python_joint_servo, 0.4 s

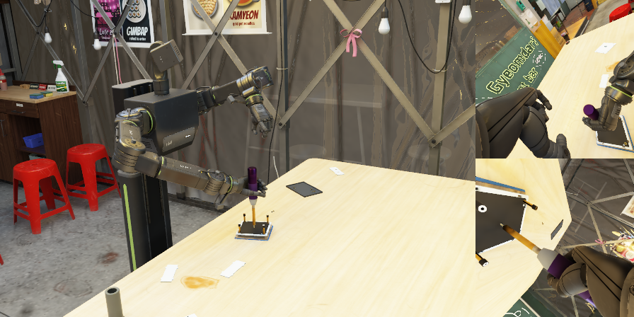R joints 86 50 -112 99 12 12 -20, 586 -92 150, 87 39 -31, -45 88 -15, 0, tips 13 39 102, 18 43 103, 4 38 101, -10 41 103, -23 39 90. L joints 112 18 -93 90 85 -67 46, 550 -46 345, 0 0 -100, -87 50 0, 30, tips 13 -10 91, 13 -69 91, 6 -37 62, -9 -34 55, -18 -33 50. Torso joints 681. Base. Camera 1485 -1502 837, -55 77 -31, 82 57 -5
right.servo_j([1.506, 0.873, -1.957, 1.728, 0.217, 0.210, -0.344])
right.gripper.move(0.000)
right.move_thumb(0.013, 0.039, 0.102)
right.move_index(0.018, 0.043, 0.103)
right.move_middle(0.004, 0.038, 0.101)
right.move_ring(-0.010, 0.041, 0.103)
right.move_little(-0.023, 0.039, 0.090)
left.servo_j([1.954, 0.321, -1.623, 1.564, 1.480, -1.167, 0.803])
left.gripper.move(0.030)
left.move_thumb(0.013, -0.010, 0.091)
left.move_index(0.013, -0.069, 0.091)
left.move_middle(0.006, -0.037, 0.062)
left.move_ring(-0.009, -0.034, 0.055)
left.move_little(-0.018, -0.033, 0.050)
torso.move(0.681)
base.move(0.000, 0.000, 0.000)

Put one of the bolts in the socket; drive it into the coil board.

right.servo_j([1.505, 0.876, -1.959, 1.731, 0.215, 0.211, -0.344])
right.move_thumb(0.019, 0.066, 0.086)
right.move_index(0.016, 0.019, 0.088)
right.move_middle(0.004, 0.036, 0.100)
right.move_ring(-0.010, 0.042, 0.103)
right.move_little(-0.023, 0.038, 0.090)
